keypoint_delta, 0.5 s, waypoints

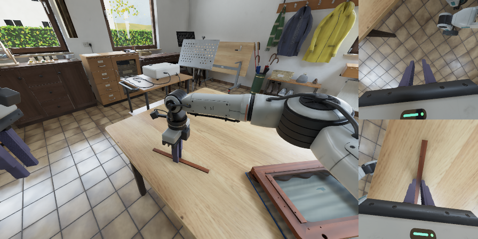R -8 428 363, 0 100 0, 45 0 89, 15. L -401 288 211, 0 100 0, 26 0 -97, 25. Base. Camera 440, 0 55 84, 100 0 0

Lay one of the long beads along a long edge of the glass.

R510436498500500505498500496 L500500500 B500500500
